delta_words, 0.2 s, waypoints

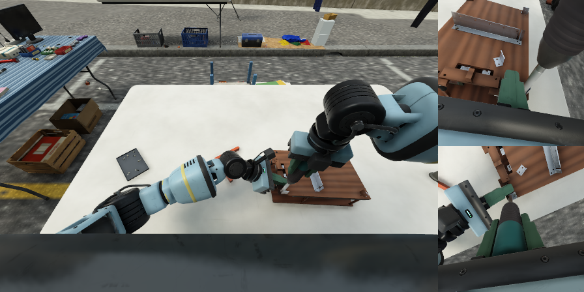R 218 373 210, 0 100 0, 97 0 -25, 33. L 223 502 239, 88 47 -5, -5 -1 -100, 0. Base. Camera 608, 0 78 62, 100 0 0

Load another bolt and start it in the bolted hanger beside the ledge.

R left 1 up 1 tipaway 1 ccw 8 close 32 L right 5 down 3 B500500500
